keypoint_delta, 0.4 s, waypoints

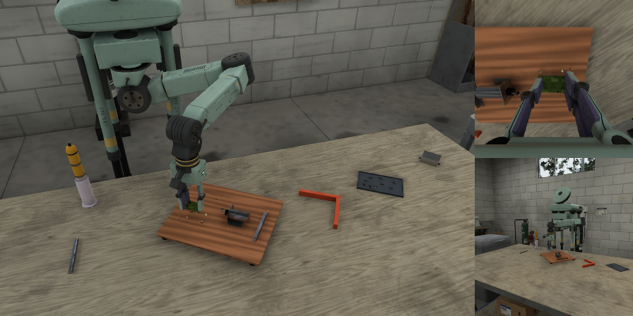R -140 695 752, 0 100 0, -94 0 35, 39. Base. Camera 779, -1 58 81, 100 1 0

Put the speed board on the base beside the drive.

R506506500497500503505500499 B500500500
